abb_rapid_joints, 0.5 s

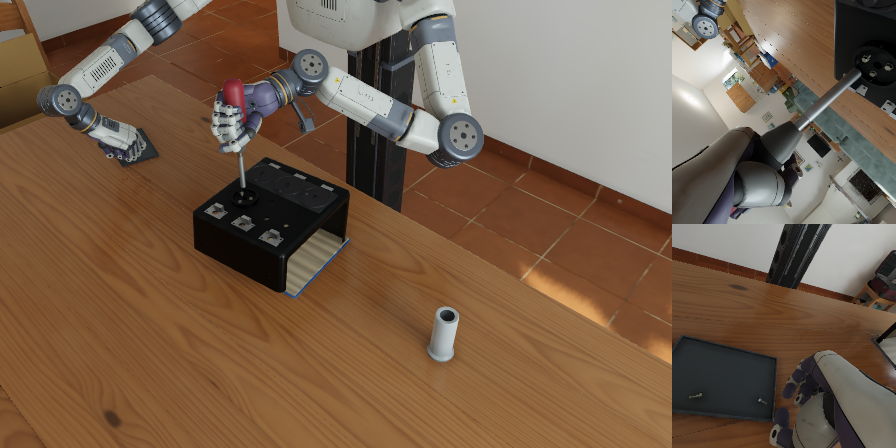R joints 61 22 -62 39 80 -107 -126, 561 -261 786, -4 -18 -98, -81 58 -7, 4, tips 17 33 107, 18 60 108, 7 43 74, -10 40 66, -21 39 60. L joints 26 40 -35 129 -6 -60 -45, 591 210 1055, 86 50 -6, -48 86 20, 0, tips 36 -62 103, 19 -34 73, 6 -35 73, -9 -28 70, -21 -27 69. Torso joints 704. Base. Camera 1078 919 1611, -55 -50 -66, -67 74 0
T_ROB_R: MoveAbsJ [60.6,21.5,-61.7,39.4,80.1,-106.9,-125.8], vmax, fine, tool0;
T_ROB_R: g_MoveTo 3.7;
T_ROB_R: Set_thumb [17.0,33.1,106.9];
T_ROB_R: Set_index [18.0,60.3,108.0];
T_ROB_R: Set_middle [6.5,43.4,74.2];
T_ROB_R: Set_ring [-9.9,40.3,66.1];
T_ROB_R: Set_little [-21.2,39.0,59.9];
T_ROB_L: MoveAbsJ [25.5,40.0,-35.1,128.9,-6.3,-60.4,-45.3], vmax, fine, tool0;
T_ROB_L: g_MoveTo 0.0;
T_ROB_L: Set_thumb [36.5,-62.5,103.3];
T_ROB_L: Set_index [19.4,-34.5,72.7];
T_ROB_L: Set_middle [5.6,-34.7,73.5];
T_ROB_L: Set_ring [-8.7,-28.3,69.6];
T_ROB_L: Set_little [-20.5,-27.4,68.7];
Set_torso [704.0];
Set_base [0.0,0.0,0.0];

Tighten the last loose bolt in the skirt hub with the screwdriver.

T_ROB_R: MoveAbsJ [60.5,21.6,-61.7,39.6,80.1,-106.9,-125.7], vmax, fine, tool0;
T_ROB_R: Set_index [17.7,60.2,107.9];
T_ROB_R: Set_middle [6.5,43.5,74.4];
T_ROB_R: Set_ring [-9.9,39.7,65.8];
T_ROB_R: Set_little [-21.1,39.0,60.0];
T_ROB_L: MoveAbsJ [25.0,38.6,-36.0,128.2,-7.9,-60.4,-45.0], vmax, fine, tool0;
T_ROB_L: Set_thumb [33.3,-73.8,96.4];
T_ROB_L: Set_index [21.4,-43.5,55.7];
T_ROB_L: Set_middle [6.2,-42.7,50.6];
T_ROB_L: Set_ring [-9.9,-42.3,48.7];
T_ROB_L: Set_little [-22.8,-41.3,47.8];
Set_base [0.0,0.2,0.0];
